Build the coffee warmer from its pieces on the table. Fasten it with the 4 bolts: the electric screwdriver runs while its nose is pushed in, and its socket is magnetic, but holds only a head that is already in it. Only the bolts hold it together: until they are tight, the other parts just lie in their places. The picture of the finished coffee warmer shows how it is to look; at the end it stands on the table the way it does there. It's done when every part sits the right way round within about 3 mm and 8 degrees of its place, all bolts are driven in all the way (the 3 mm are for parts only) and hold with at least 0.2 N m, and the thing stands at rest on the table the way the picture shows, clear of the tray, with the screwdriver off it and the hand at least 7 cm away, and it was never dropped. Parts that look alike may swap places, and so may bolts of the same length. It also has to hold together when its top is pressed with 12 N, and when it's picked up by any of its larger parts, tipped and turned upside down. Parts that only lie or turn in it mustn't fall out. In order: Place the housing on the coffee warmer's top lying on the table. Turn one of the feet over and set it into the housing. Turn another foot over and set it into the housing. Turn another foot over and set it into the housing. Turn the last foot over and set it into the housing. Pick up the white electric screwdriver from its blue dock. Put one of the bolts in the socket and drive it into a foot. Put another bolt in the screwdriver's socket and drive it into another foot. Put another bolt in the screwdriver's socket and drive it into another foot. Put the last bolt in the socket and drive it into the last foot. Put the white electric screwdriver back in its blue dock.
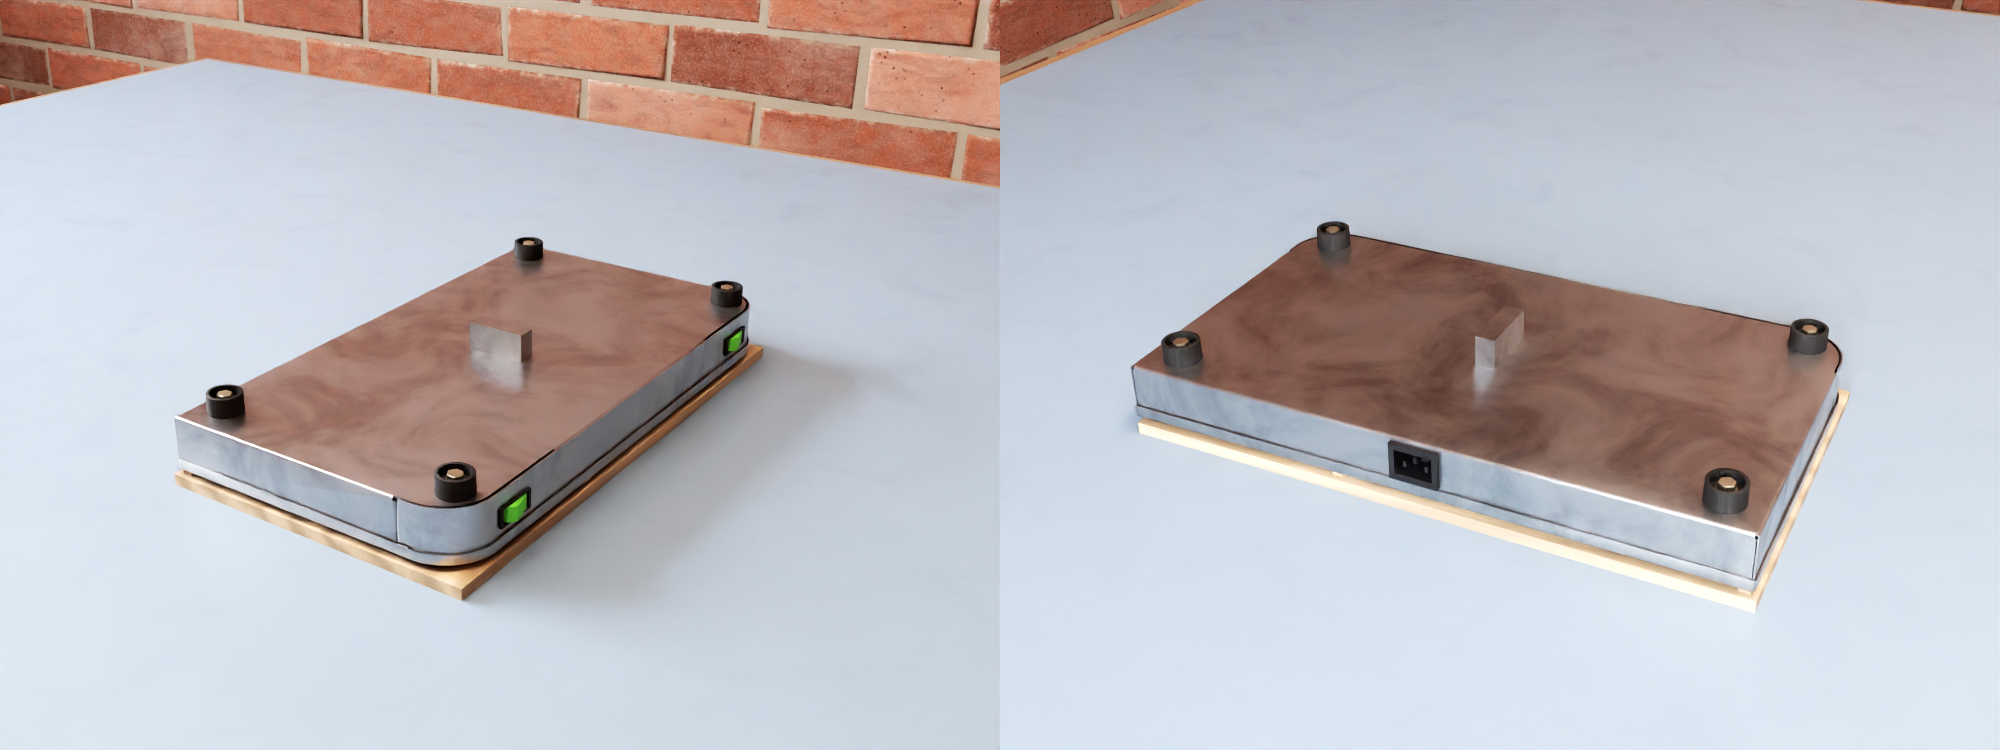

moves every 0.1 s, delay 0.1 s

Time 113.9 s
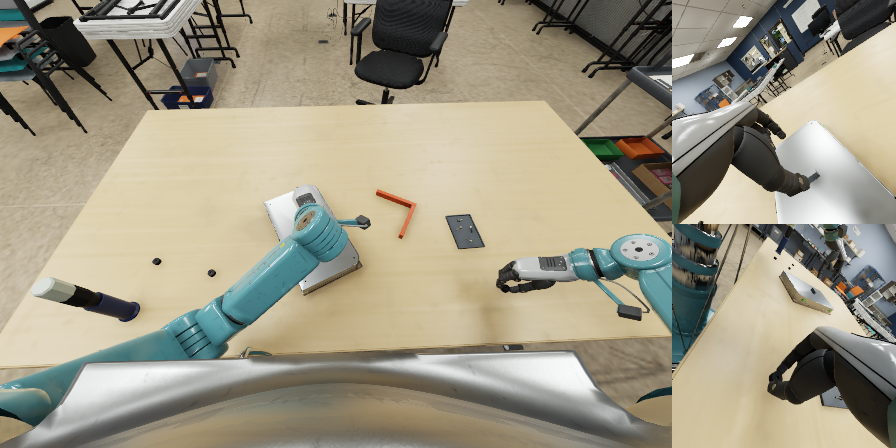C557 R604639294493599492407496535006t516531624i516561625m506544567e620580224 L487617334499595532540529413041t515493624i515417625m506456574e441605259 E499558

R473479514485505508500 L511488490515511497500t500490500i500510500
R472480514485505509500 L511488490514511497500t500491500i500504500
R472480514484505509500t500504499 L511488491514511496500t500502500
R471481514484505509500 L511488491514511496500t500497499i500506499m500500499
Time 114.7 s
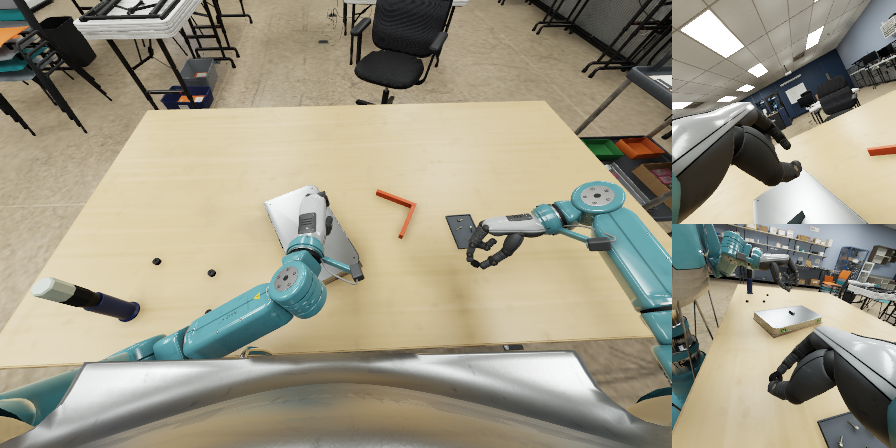C557 R580621304466582453414493550006t516531624i515561625m506544567e617583245 L496605327523573564517562424008t516472623i517441623m506456571e425606250 E499558

R471482512485505509500 L510489491515511496500t499507502i498487503m500500502
R471481512484506509500 L511489491515511497500
R472481513484506509500 L511488492514511497500m500500501
R472481514485505509500 L510488492514512497500
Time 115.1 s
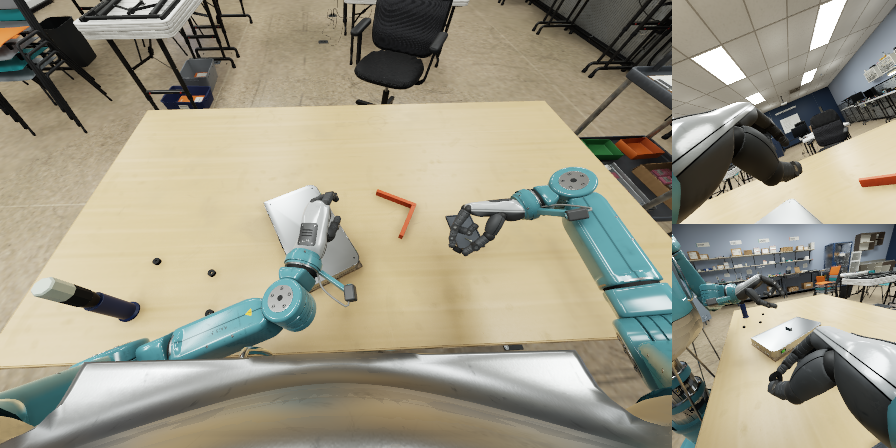C557 R567613309452564440419495559006t516531624i515561625m506544567e612585254 L502600324537557573509577436018t515476624i515430625m506456573e418604249 E499558

R472481513485505509500 L509488492515511497500
R471481512485505509500 L510488492515511497500
R471482512485505509500 L511488492514512497500e491494510
R471482513485505508500 L511488493514512496500
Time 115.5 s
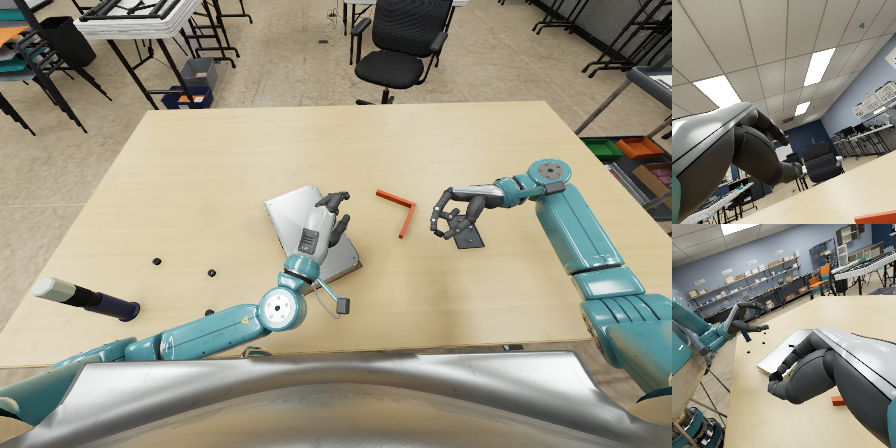C557 R555604314441542432424498565006t516531624i515561625m506544567e605588261 L506594320552539576504588453019t515477624i515429625m506457574e413603249 E499558

R470482513484505508500 L510488493515511496500
R470481512484506509500 L511488493515511497500
R471482511485506509500 L512489494514511497500
R471483511485505509500 L512491497512510497500
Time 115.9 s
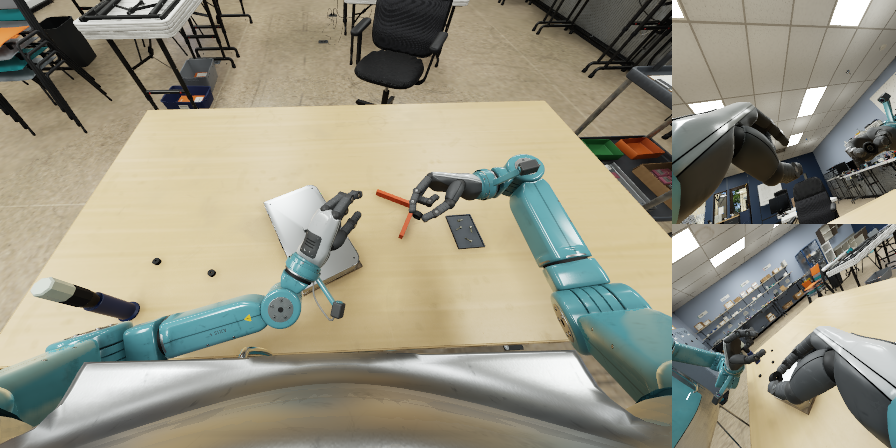C557 R542595319432518429429504570006t516531624i515561625m506544567e599590266 L511588317566520573502596472019t515477624i515429625m506457574e411600255 E499558

R471484510485505508500 L512493500509508498500
R474486510487505507500t499504499i501495499 L512495504506505499500
R479488508489504506500 L512497505504503499500
R485491505492503505500 L509499506
